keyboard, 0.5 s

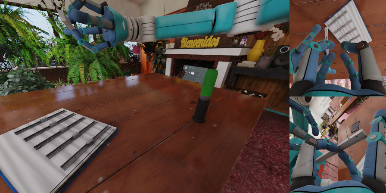R -156 -48 247, -76 6 -64, 5 100 4, 7, tips 0 -10 111, 82 0 119, 0 10 111, -83 0 119. L -157 -96 189, 0 100 -1, -27 -1 -96, 21, tips 0 17 123, 17 0 123, 0 -17 123, -17 0 123. Base. Head -29 25. Camera 252, 0 42 91, 100 0 0

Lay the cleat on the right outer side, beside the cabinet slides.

R> a23 r1 s22 k2 j3 x7 L> d1 r1
